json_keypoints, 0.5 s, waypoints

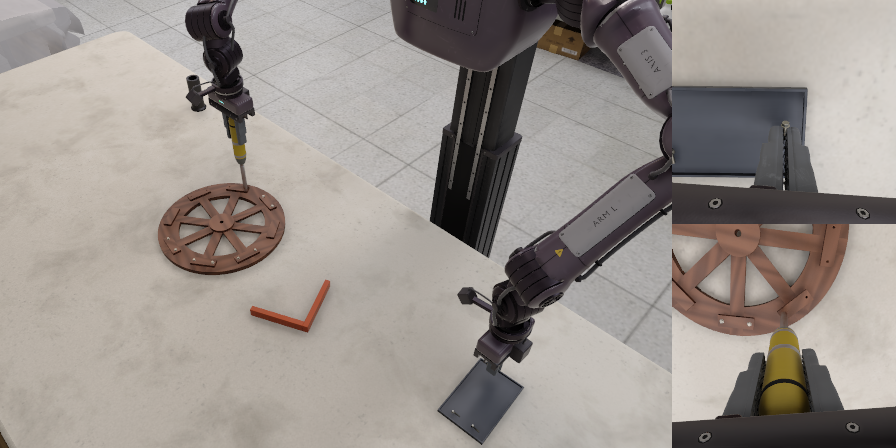R 349 -389 947, -1 -1 -100, 3 -100 1, 29. L 346 371 799, 0 0 -100, -100 2 0, 2. Base. Camera 950 569 1739, -50 -51 -70, -71 70 -1
{"right": {"points": [350.0, -388.3, 1067.0, 348.0, -364.4, 946.9, 349.4, -413.8, 947.2]}, "left": {"points": [346.2, 371.2, 919.2, 335.3, 371.7, 799.2, 357.0, 371.2, 799.2]}, "base": [0.0, 0.0, 0.000]}

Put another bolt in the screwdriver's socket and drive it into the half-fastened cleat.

{"right": {"points": [348.9, -388.1, 1063.8, 347.9, -378.0, 943.8, 348.4, -398.1, 943.7]}, "left": {"points": [346.6, 371.8, 918.3, 336.3, 370.7, 798.3, 356.3, 370.1, 798.3]}, "base": [-0.3, -0.6, 0.000]}
